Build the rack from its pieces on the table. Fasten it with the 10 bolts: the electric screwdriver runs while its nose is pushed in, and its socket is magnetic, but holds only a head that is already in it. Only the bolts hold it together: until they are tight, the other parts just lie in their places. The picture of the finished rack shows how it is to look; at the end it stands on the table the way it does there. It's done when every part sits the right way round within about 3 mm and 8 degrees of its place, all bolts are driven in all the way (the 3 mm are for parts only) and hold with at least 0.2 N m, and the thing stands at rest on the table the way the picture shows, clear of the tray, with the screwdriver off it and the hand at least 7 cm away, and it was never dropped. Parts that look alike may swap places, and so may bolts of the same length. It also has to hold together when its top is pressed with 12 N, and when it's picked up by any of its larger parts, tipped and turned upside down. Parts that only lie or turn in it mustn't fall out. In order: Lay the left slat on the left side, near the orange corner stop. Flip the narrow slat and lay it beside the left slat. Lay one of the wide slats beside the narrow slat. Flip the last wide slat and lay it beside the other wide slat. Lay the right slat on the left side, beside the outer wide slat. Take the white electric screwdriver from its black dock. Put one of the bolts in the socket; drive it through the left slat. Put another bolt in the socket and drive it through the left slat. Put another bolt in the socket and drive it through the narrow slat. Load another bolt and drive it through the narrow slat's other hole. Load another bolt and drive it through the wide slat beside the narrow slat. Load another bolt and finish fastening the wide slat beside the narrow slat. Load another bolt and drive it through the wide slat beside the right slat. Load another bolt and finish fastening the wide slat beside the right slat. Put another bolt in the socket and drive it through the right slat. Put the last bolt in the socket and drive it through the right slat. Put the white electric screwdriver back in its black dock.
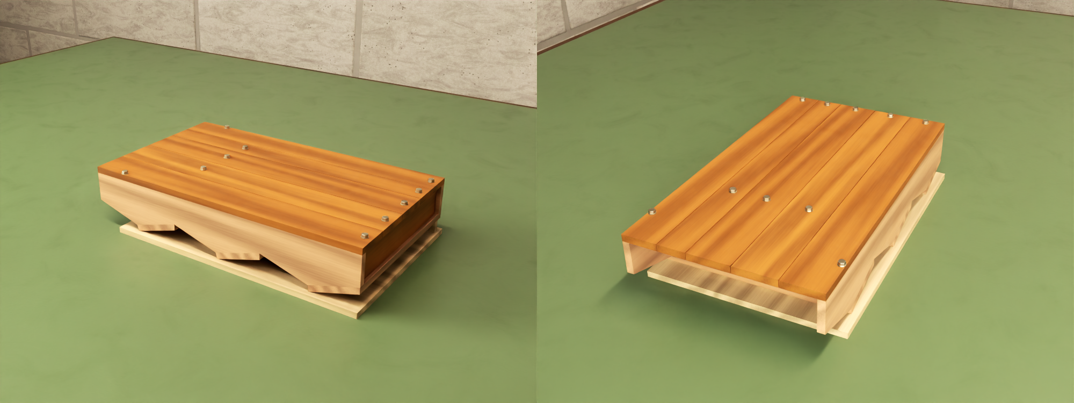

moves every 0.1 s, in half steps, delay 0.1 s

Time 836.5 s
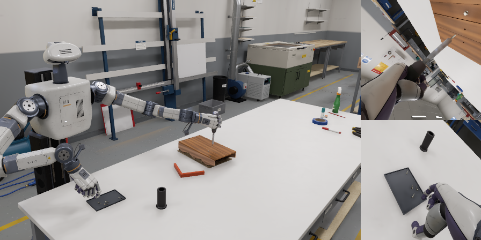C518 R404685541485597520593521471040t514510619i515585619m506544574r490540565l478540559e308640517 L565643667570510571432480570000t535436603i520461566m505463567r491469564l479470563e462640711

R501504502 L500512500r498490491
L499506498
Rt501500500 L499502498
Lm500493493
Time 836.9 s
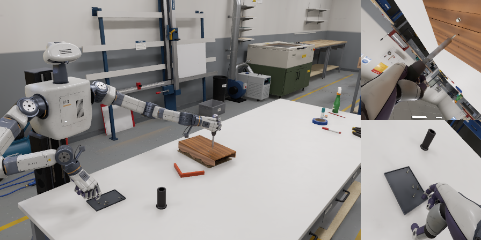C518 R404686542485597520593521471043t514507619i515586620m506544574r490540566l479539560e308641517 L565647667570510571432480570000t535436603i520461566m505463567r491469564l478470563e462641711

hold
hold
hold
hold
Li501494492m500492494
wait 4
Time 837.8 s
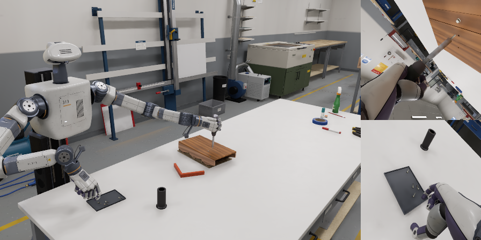C518 R404686542485597520593521471043t515507619i515586620m506544574r490540566l479539560e308641517 L565647667570510571432480570000t535436603i520461566m506463567r491469564l479470563e462641711

hold
Li500494492
hold
hold
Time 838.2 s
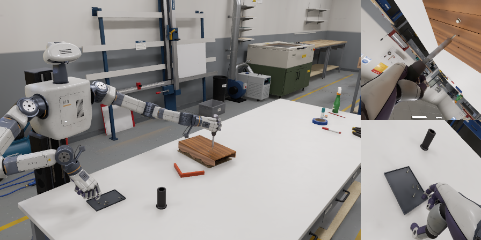C518 R404686542485597520593521471043t515507619i515586620m506544574r490540566l479539560e308641517 L565647667570510571432480570000t535436603i520461566m506463567r491469564l479470563e462641711

L501500502
L504502507
L505504511r499489491
L502504508
L501504504
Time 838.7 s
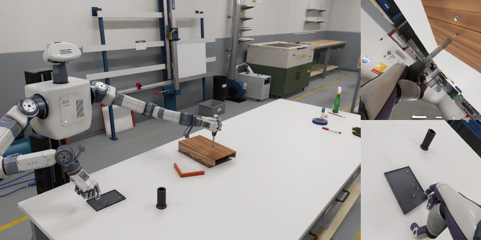C518 R404686542485597520593521471043t515507619i515586620m506544574r490540566l479539560e308641517 L565648668570510571432480570000t535436603i520461566m506463567r491469564l479470563e462641711

L501502502
L501502502m499492494
L501502502
L499500502
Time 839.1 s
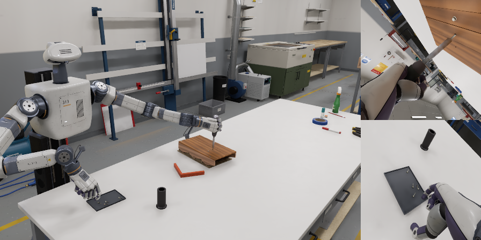C518 R404686542485597520593521471043t515507619i515586620m506544574r490540566l479539560e308641517 L566649668570510571432480570000t535436603i520461566m505463567r491469564l479470563e461641712

L497502503
L494502502
L495500497
L496500495
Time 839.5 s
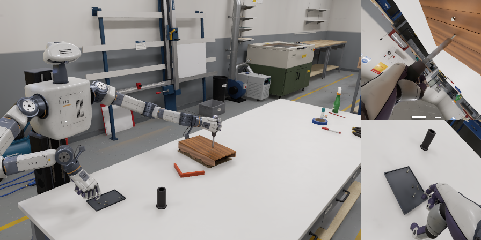C518 R404686542485597520593521471043t515507619i515586620m506544574r490540566l479539560e308641517 L565649669570510571432480570000t535436603i520461566m505463567r491469564l478470563e461642712

L500500494
L503500495
L506500498
L506500500
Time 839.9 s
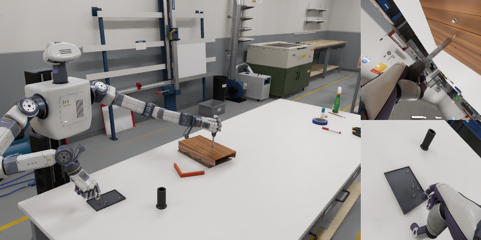C518 R404686542485597520593521471043t515507619i515586620m506544574r490540566l479539560e308641517 L565649668570510571432480570000t535436603i520461566m505463567r491469564l478470563e461642712

L506500505
hold
L499502504
L496502501m500492494
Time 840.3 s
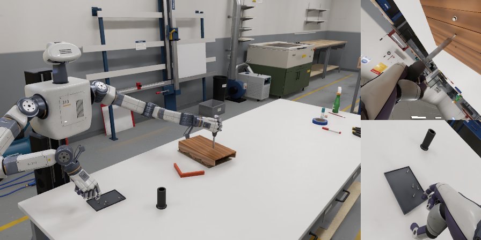C518 R404686542485597520593521471043t515507619i515586620m506544574r490540566l479539560e308641517 L566649668570511571432480570000t535436603i520461566m505463567r491469564l478470563e462641711

hold
L498502499i500494491
L499502498
hold
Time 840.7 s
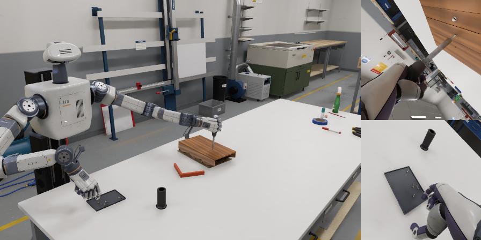C518 R404686542485597520593521471043t515507619i515586620m506544574r490540566l479539560e308641517 L565649668570511571432480570000t535436603i520461566m505463567r491469564l479470563e461642712

hold
hold
hold
Lr498490491
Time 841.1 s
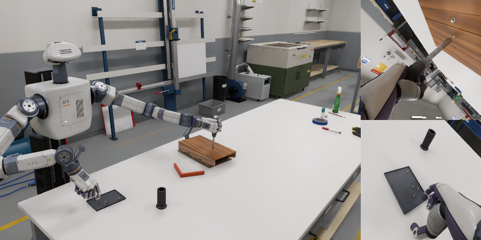C518 R404686542485597520593521471043t515507619i515586620m506544574r490540566l479539560e308641517 L565649668570510571432480570000t535436603i520461566m505463567r491469564l479470563e461642712

hold
hold
hold
hold
Lm500492493
hold
Li500494492
hold
hold
hold
hold
hold
hold
hold
hold
Lm499492494
hold
hold
hold
hold
Lm500492494
hold
Lr499489491
Li501494492
hold
hold
hold
Li500494492
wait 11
Lr498490491
hold
hold
L500500500
L500502500
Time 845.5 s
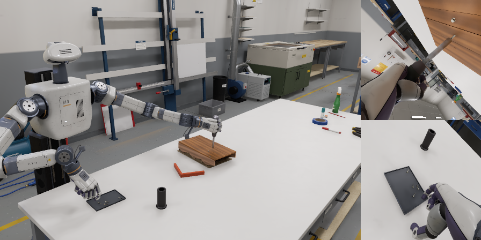C518 R404686542485597520593521471043t515507619i515586620m506544574r490540566l479539560e308641517 L566649668570510571432480570000t535436603i520461566m505463567r491469564l479470563e461642712

L500506500
L498506501
L498506501
hold
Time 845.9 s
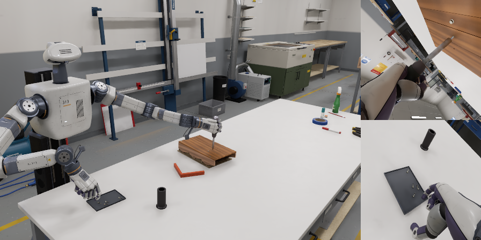C518 R404686542485597520593521471043t515507619i515586620m506544574r490540566l479539560e308641517 L566650668570510571432480570000t535436603i520461566m505463567r491469564l479470563e461642712

L500502500
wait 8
Lr499489491
hold
hold
hold
Li500494493
hold
hold
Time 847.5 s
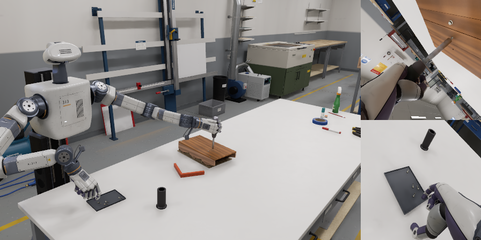C518 R404686542485597520593521471043t515507619i515586620m506544574r490540566l479539560e308641517 L565651668570510571432480570000t535436603i520461566m505463567r491469564l478470563e461642712

hold
hold
Li500494492
hold
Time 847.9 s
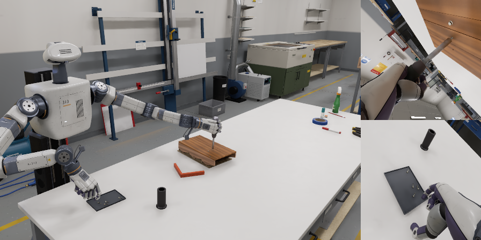C518 R404686542485597520593521471043t515507619i515586620m506544574r490540566l479539560e308641517 L565651668570511571432480570000t535436603i520461566m505463567r491469564l478470563e461642712

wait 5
L499500502
L496500501r498490491
L496500499
L497500497m499493493
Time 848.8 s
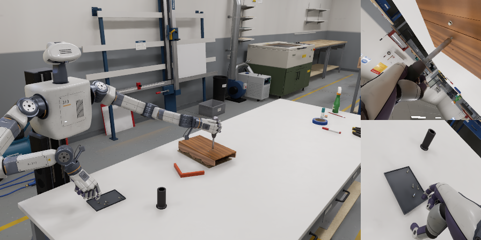C518 R404686542485597520593521471043t515507619i515586620m506544574r490540566l479539560e308641517 L565651668570510571432480570000t535436603i520461566m505463567r491469564l478470563e461642712

L501500496
L503500497
L504502499
L503502503
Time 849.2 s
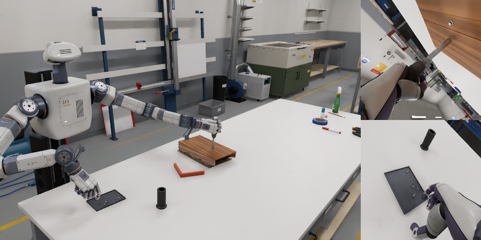C518 R404686542485597519593521471043t515507619i515586620m506544574r490540566l479539560e308641517 L565651668570510571432480570000t535436603i520461566m505463566r491469564l478470563e461643711

L501500502m500492494e501494504
L498500501
Lr499490491
hold
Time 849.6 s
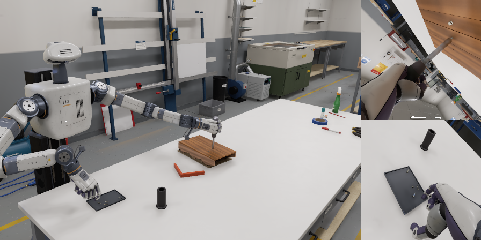C518 R404686542485597519593521471043t515507619i515586620m506544574r490540566l479539560e308641517 L565651668570511571432480570000t535436603i520461566m505463567r491469564l478470563e461642712

hold
hold
hold
hold
Li501494492
hold
hold
hold
hold
hold
Li500494492
hold
hold
hold
hold
Lm500492494
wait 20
Li500494491
hold
hold
hold
hold
hold
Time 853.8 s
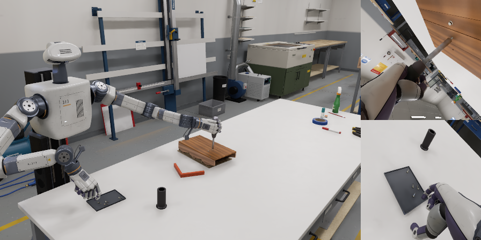C518 R404686542485597520593521471043t515507619i515586620m506544574r490540566l479539560e308641517 L565651668570510571432480570000t535436603i520461566m505463567r491469564l479470563e461642712

hold
hold
hold
hold
hold
hold
hold
hold
hold
Li500494492
hold
hold
hold
Lm499492493
hold
hold
hold
hold
hold
hold
hold
hold
Lm500492494
hold
Li501494492
Ll499488485
hold
hold
hold
Li500494492
hold
hold
hold
hold
hold
hold
hold
hold
hold
hold
hold
hold
Lr498489491
hold
hold
hold
hold
hold
hold
hold
hold
hold
hold
hold
hold
hold
hold
hold
hold
Li500494492
hold
hold
Lr499490491
hold
hold
Ll499489485
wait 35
Ll500489484
hold
hold
hold
hold
hold
Li501494492
hold
hold
Lr498490491l499489485
Li500494492
L498502499
L496502499
hold
L496502499
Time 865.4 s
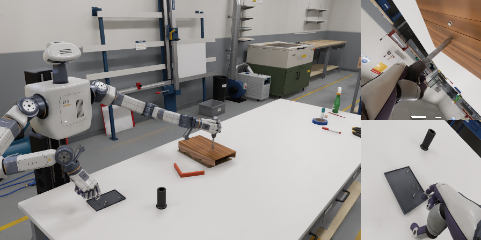C518 R404686542485597520593521471043t515507619i515586620m506544574r490540566l479539560e308641517 L565651668570510571431480570000t535436603i520461566m505463567r491469564l479470563e461642712

L497502497
L500502494
hold
hold
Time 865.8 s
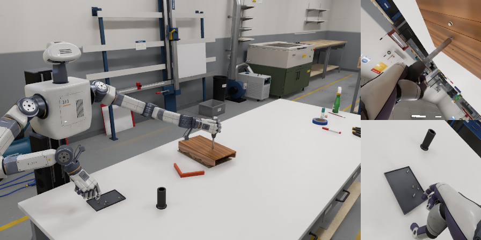C518 R404686542485597519593521471043t515507619i515586620m506544574r490540566l479539560e308641517 L565651668569510571431480570000t535436603i520461566m505463567r491469564l479470563e461642712

hold
L498502499
hold
hold
L499502498
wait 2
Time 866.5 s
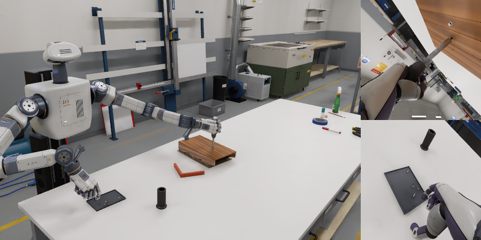C518 R404686542485597520593521471043t515507619i515586620m506544574r490540566l479539560e308641517 L565651668570510571431480570000t535436603i520461566m505463567r491469564l479470563e461642712

hold
Lr499489491
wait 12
Li500494491
hold
hold
hold
hold
Lm500493493
hold
hold
hold
hold
hold
Lm500492494
Lr498490491
hold
hold
hold
hold
hold
hold
hold
hold
hold
Lm499492494
hold
Lr499489491
hold
hold
Ll499488486
hold
hold
